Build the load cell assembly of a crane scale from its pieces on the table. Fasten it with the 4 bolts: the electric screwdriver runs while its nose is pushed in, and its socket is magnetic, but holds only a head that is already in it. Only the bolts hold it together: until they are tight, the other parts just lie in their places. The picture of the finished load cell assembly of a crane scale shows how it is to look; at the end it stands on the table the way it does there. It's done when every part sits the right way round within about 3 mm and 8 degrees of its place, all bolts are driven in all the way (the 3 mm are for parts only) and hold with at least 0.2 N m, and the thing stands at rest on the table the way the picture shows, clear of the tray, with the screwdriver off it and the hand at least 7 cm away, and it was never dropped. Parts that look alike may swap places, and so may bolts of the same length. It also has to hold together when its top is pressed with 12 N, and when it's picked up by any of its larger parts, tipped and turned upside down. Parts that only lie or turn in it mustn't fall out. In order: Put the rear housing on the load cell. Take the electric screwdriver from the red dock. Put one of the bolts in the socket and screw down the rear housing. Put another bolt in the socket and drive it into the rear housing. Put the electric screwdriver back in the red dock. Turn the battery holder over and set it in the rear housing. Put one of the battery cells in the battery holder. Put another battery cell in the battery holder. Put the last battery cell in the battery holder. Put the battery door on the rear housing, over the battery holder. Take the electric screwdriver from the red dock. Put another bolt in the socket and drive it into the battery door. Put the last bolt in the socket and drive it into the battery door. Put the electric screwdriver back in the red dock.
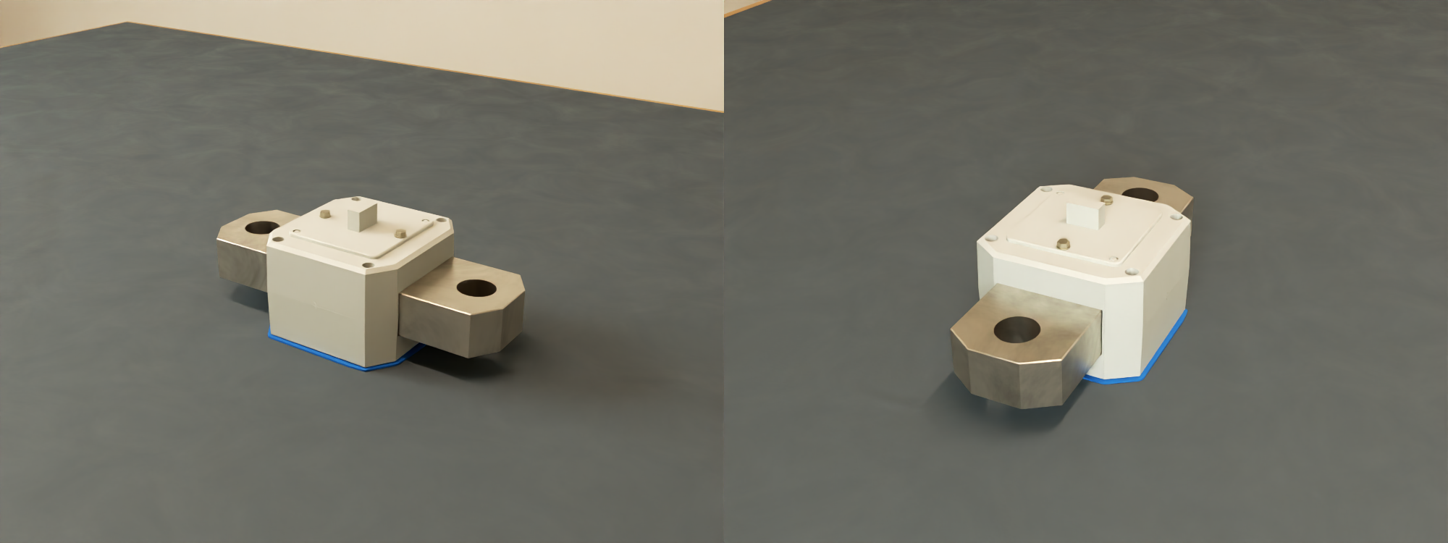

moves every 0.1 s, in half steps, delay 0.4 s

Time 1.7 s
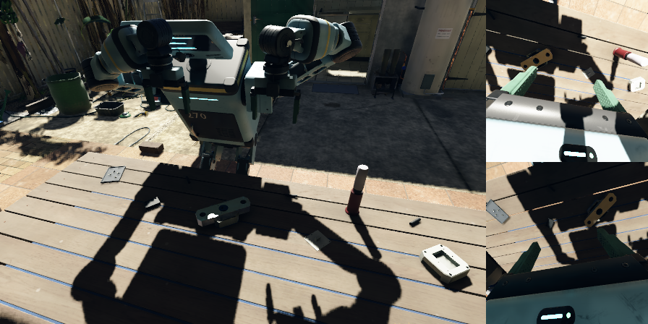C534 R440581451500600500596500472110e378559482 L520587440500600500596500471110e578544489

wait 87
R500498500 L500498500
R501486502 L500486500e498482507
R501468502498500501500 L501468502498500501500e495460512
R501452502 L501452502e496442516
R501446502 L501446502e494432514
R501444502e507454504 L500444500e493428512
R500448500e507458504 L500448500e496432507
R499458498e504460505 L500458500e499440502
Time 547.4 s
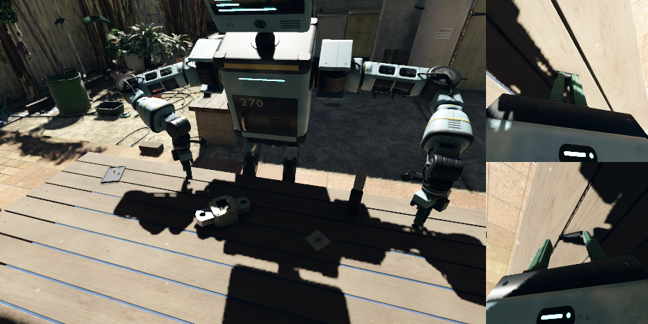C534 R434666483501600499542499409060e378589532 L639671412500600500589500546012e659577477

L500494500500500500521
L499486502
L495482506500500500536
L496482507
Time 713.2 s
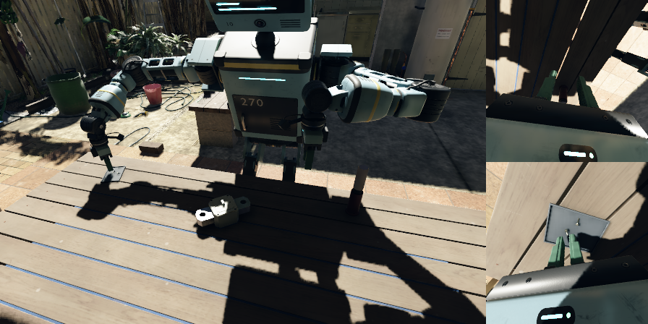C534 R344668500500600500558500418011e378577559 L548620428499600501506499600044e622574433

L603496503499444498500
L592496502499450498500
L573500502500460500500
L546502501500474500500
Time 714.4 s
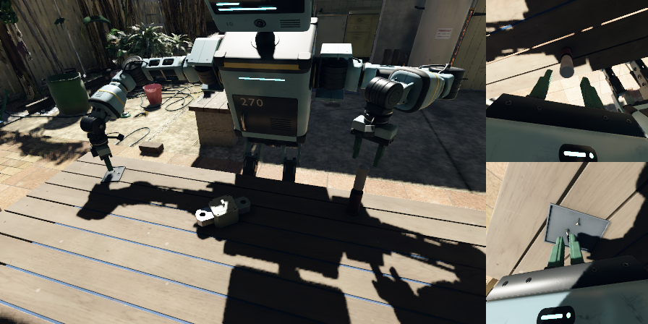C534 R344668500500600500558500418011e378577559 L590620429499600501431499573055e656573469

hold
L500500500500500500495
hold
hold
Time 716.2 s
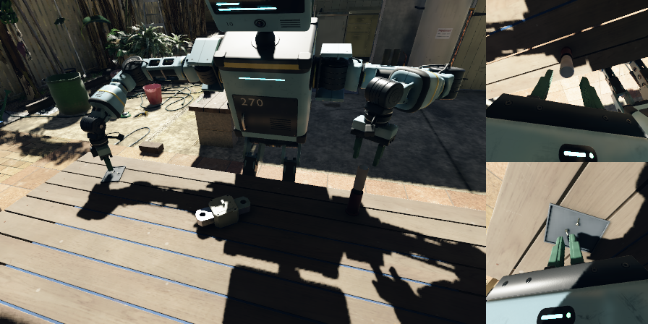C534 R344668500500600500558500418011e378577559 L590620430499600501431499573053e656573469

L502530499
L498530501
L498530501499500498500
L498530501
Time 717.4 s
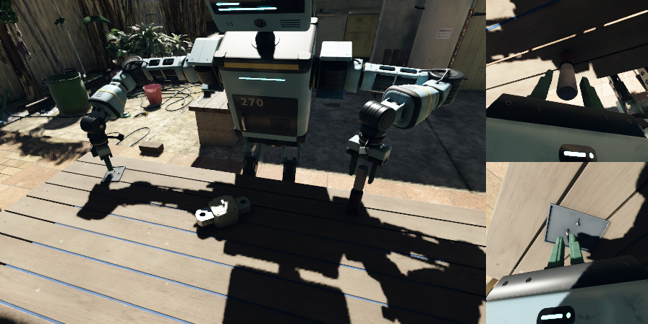C534 R344668500500600500558500418011e378577559 L590637429500600500431500573053e656576469

hold
L500500500500500500460
L500500500500500500460
L500500500500500500460
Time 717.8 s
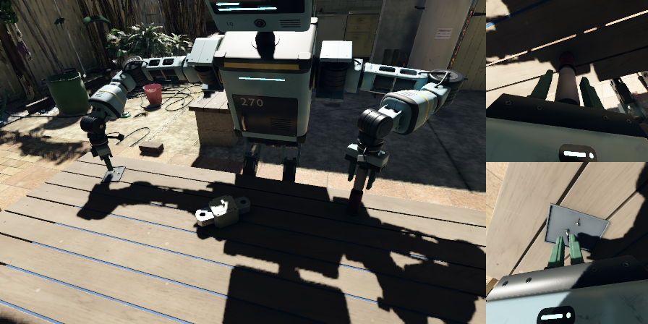C534 R344668500500600500558500418011e378577559 L590643429500600500431500573053e655577468

L500500500500500500464
L500500500
hold
hold
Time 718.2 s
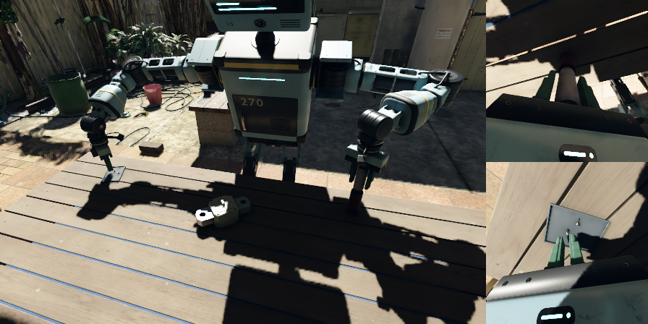C534 R344668500500600500558500418011e378577559 L590643429500600500431500572036e655577468

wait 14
L500488500
L500468500
L500446500
L500426500
L499416498
L499414498
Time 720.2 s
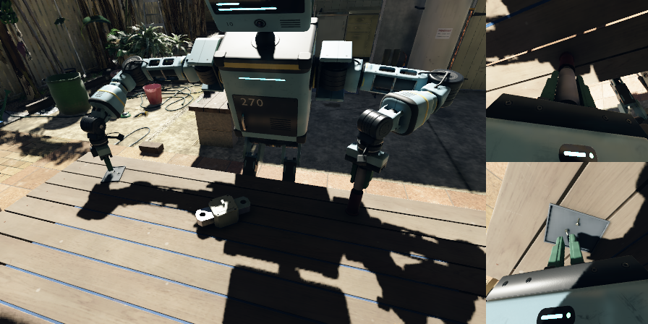C534 R344668500500600500558500418011e378577559 L590642429500600501431500572033e656577468

L491416496500498500500e491482484
L476418495500496500500
L449436490500490500500e466482441
L421464486500484500500
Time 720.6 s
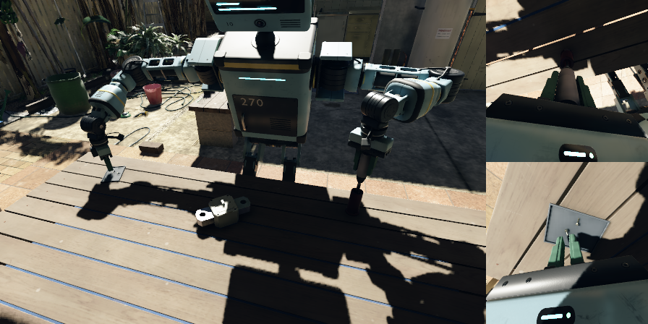C534 R344668500500600500558500418011e378577559 L590627429500600500431500573033e656574469

L405474482499482498500
L397478484500480500500
L396482485500480500500e418480420
L395486483500480500500
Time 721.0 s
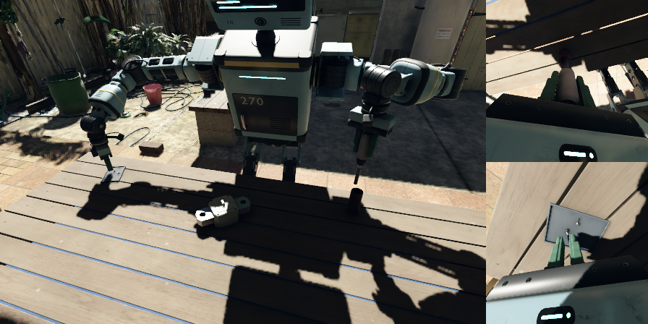C534 R344668500500600500558500418011e378576559 L584611428500600500428499570033e652571462

L395486483498480501500
L392484481499480502500
L395482483499480502500
L396482485500480500500e401476460
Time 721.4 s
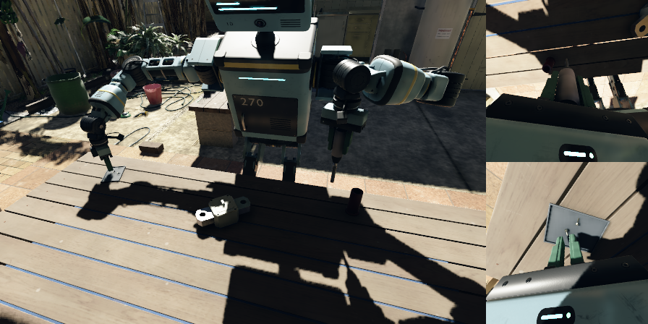C534 R344668500500600500558500418011e378577559 L563606424501600501419500559033e635568443

L397482484500480500500
L397478484498480501500
L411480486498484501500
L432486487499486502500
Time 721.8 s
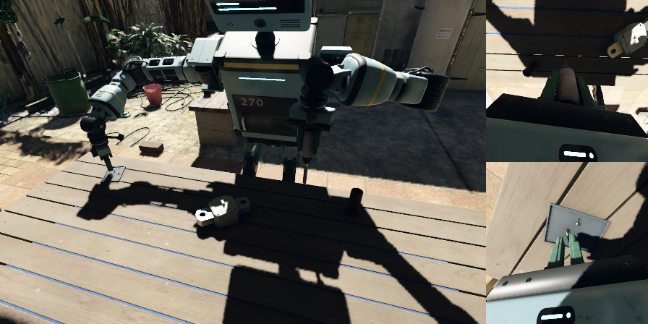C534 R344668500500600500558500418011e378577559 L537603420500600500410500544033e609563428

L458492491
L484496496500498500500
hold
hold
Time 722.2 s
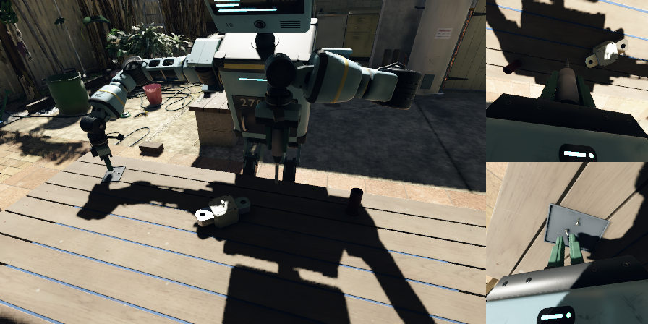C534 R344668500500600500558500418011e378577559 L518599417501600500405501532033e592560424

hold
hold
hold
hold
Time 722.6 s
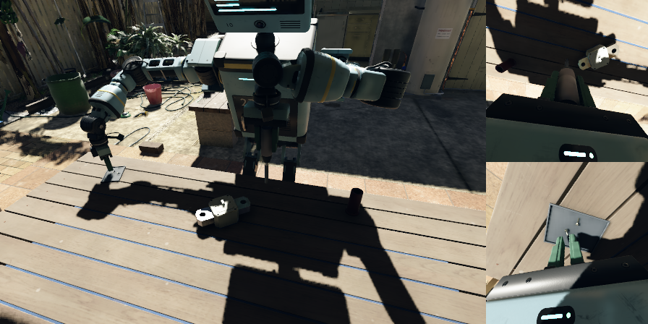C534 R344668500500600500558500418011e378577559 L512598416501600500404501529033e587559424

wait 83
R500502500
R500508500500498500500
R502512499
R502510499500498500500
R500508500
R500506500
R502506499
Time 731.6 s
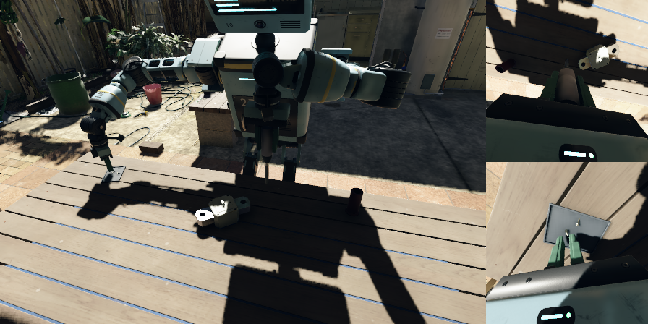C534 R344669500500600500558500419011e378577559 L512598416501600500404500529033e587559424

R500506500
R500506500
R500506500
R500506500
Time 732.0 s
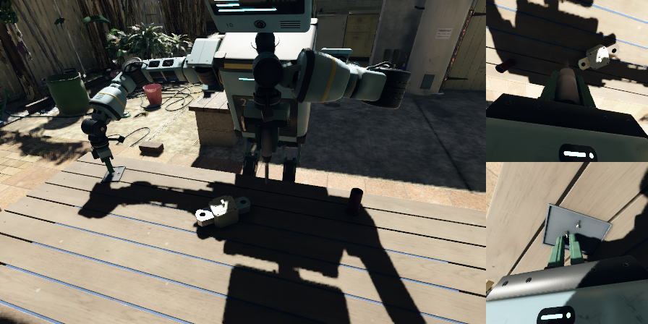C534 R344671500500600500559500419011e378578558 L512598416501600500404500529033e587559424

R500506500
R500506500
R500506500
R500500500
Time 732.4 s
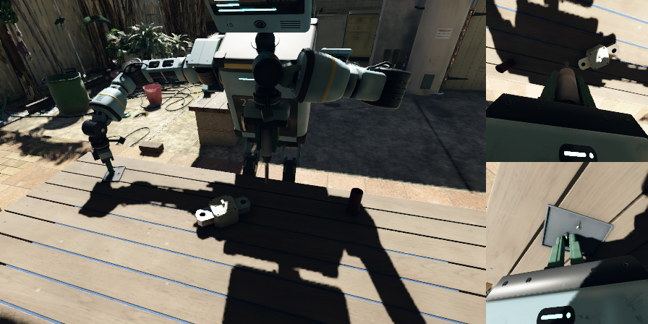C534 R344672500500600500559500419011e378578557 L512598416501600500404500529033e587559424

hold
hold
hold
hold
hold
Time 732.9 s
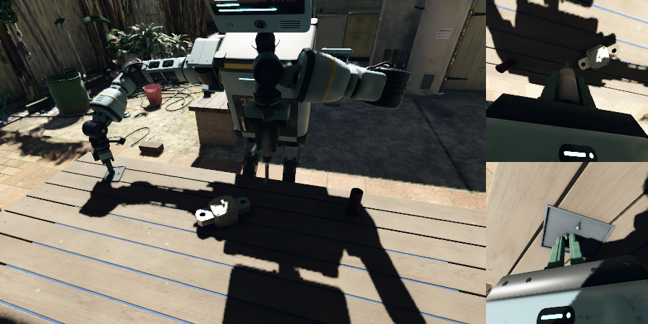C534 R344673499500600500559500419011e378579557 L512598416501600500404500529033e587559424

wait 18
R500500500500500500489
hold
hold
hold
hold
hold
hold
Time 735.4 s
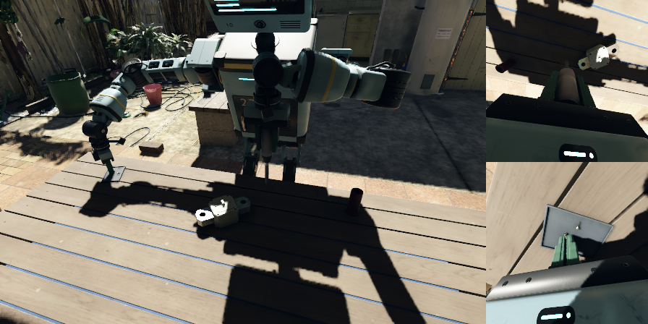C534 R344673499500600500559500419002e378579557 L512598416501600500404500529033e587559424

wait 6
R500488500500500500509
R502466501
R519450492501502498509
R549452475506506492509
R575462464510510485509
R590478457511512482500
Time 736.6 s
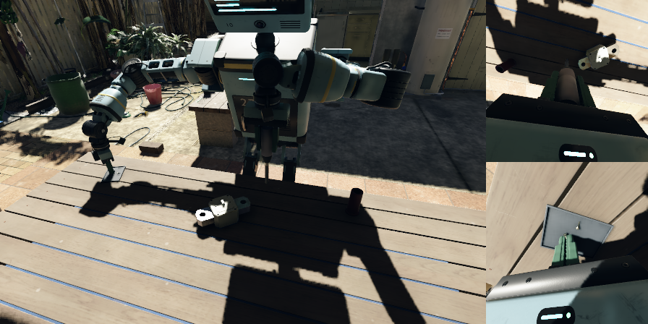C534 R344672499500600500559500419002e378578558 L512598416501600500404500529033e587559424

R595488456513514480509
R598490457512516478500
R598490457510516478500
R599490454510514476500
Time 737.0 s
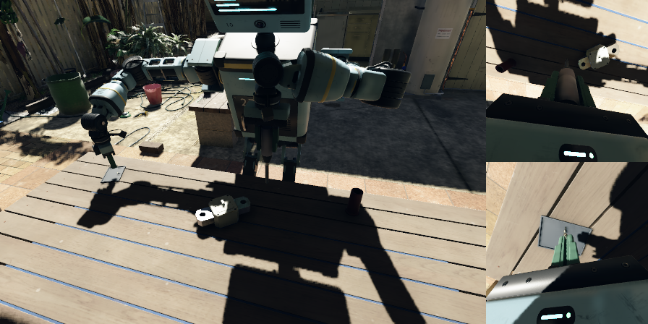C534 R354662495506600504555500417002e378576559 L512598416501600500404500529033e587559424

R597490455510514476500
R597490455510516476500
R597490455508516477500e502516456
R597490453508514477500
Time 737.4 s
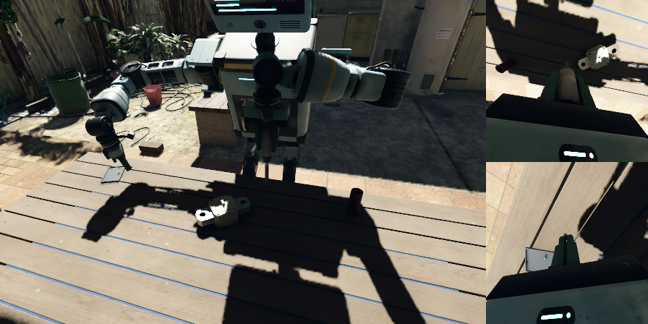C534 R378659484524596512544500410002e377582549 L512598416501600500404501529033e587559424

R594488452508514477500
R592490452508516477500
R592486450505516476500
R592486452503516476500e507520458
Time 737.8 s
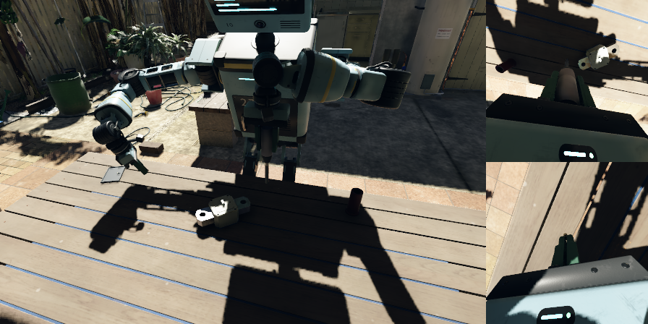C534 R397657476540591515535500406002e377585542 L512598416501600500404501529033e587559424

R593486454503516476500
R594480452503514476500
R594480452503514476500
R596486451503516474500
